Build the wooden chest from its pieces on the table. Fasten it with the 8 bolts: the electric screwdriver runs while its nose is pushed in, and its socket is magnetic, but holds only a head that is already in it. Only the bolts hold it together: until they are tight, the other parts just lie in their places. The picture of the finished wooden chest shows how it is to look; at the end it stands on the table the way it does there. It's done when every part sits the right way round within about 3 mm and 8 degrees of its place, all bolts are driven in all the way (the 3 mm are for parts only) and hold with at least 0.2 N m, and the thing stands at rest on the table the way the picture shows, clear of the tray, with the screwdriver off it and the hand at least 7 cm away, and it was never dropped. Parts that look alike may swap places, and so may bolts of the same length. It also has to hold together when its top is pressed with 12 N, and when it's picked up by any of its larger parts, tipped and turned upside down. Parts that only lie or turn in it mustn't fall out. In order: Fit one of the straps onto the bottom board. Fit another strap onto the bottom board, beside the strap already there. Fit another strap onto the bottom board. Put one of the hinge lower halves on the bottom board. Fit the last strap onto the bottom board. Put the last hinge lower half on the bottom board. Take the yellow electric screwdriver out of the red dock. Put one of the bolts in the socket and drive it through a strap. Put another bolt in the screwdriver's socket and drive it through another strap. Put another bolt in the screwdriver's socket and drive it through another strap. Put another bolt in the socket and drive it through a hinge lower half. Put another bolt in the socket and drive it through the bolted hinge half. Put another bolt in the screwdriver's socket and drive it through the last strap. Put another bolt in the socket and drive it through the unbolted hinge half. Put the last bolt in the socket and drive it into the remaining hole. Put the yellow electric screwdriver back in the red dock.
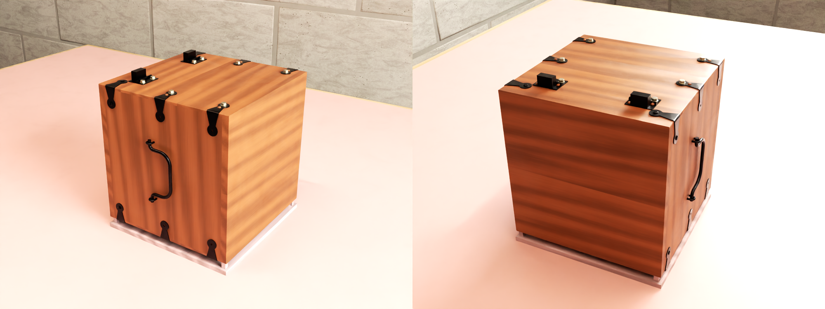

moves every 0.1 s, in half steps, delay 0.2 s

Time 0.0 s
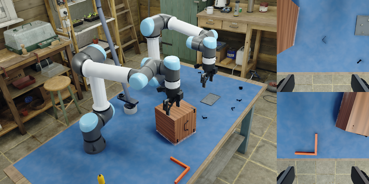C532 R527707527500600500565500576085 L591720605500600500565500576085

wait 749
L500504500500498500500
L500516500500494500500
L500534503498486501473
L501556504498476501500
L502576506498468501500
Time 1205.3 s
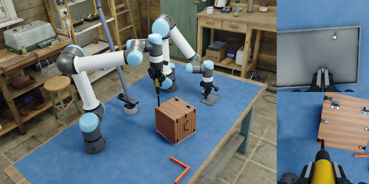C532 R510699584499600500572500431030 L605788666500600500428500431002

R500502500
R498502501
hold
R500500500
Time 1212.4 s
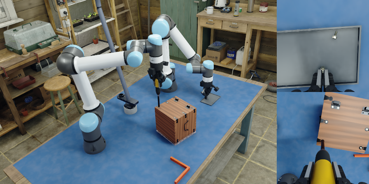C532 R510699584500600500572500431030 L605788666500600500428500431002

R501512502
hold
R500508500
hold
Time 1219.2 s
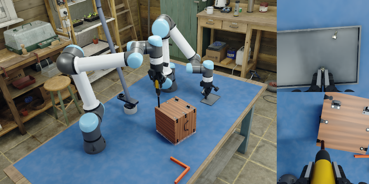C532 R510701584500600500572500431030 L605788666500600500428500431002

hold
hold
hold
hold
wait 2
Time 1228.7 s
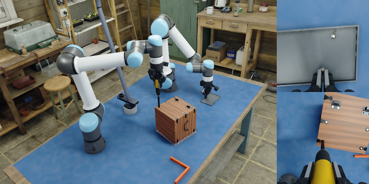C532 R510700584500600500572500431030 L605786666499600500426500432002

R514464502500496500500 L476414468495550529500
R531460504500492500500 L472410461490556533500
R550460509500486500500 L468412454485558537500
R571462514500482500500 L463416445481560537500
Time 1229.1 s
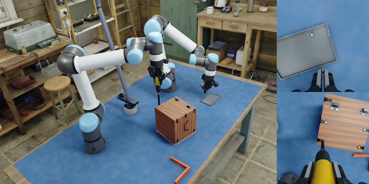C532 R511695584500600500573500432030 L602771662485599500412486455002

R585464516501478502500 L459424440478558537500
R592466518501476502500 L456430436476556538500
R589470517502478499500 L454436430472554539500
R577474514502480499500 L450442425468552540500
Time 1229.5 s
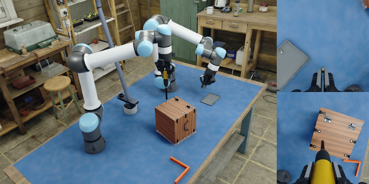C532 R526687587500600499581500442030 L594753650461592500408461499002

R556478510502484499500 L446448423464550538500
R535486506500490500500 L445454421461548538500
R520492503 L444460417456544538500
L444466414455540540500
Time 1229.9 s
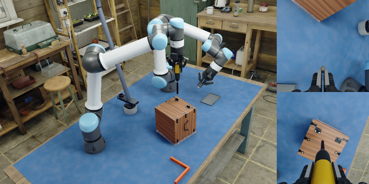C532 R542681590499600500589500455030 L583740635439579501429445543002

L443470415452538539500
R500498500500500497500 L442474414449536539500
L443480413448532537500
L443486413446528539500
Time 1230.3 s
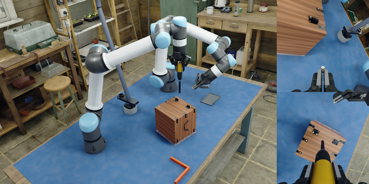C532 R544680590499600499590500456030 L571732617420561501463450579002

L442490418447524536500
L444490427453518531500
L449492443464512525500
L457494460475506519500
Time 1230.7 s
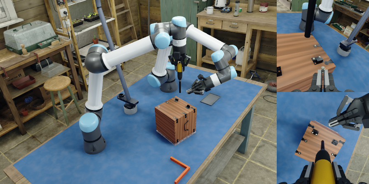C532 R544680590501600499590499456030 L558728599408539501493480598002

L469496479486502511500
L481498492
L489500499498500501500
L497500500
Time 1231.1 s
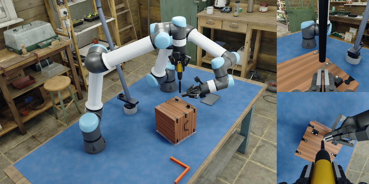C532 R544680590501600500590499456030 L549726590404527501501499600002

L500498500
hold
L500500500
hold
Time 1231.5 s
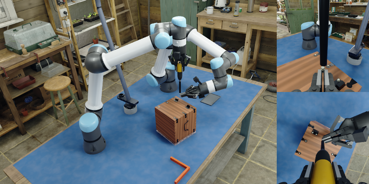C532 R544680590501600500590499456030 L548726590404526501501499600002

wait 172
R500500500500502500500
R500504500500504500500
R500504500500506500500
R500504500500508500500
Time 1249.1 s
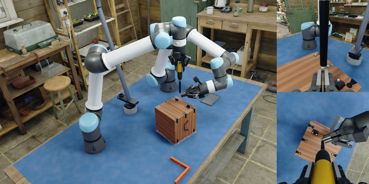C532 R544680590501600500590499455030 L548726590404526501501499600002

R499504498500508500500
R499504498500506500500
R500502500500504500500
R500502500500504500500
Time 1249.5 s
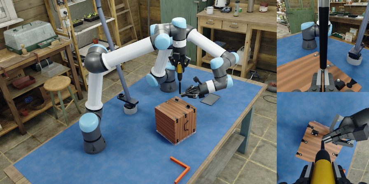C532 R544682590500600500587499451030 L548726590404526501501499600002

R500504500500498500500
R500504500500492500500
R500502500500488500500
R500500500500486500500
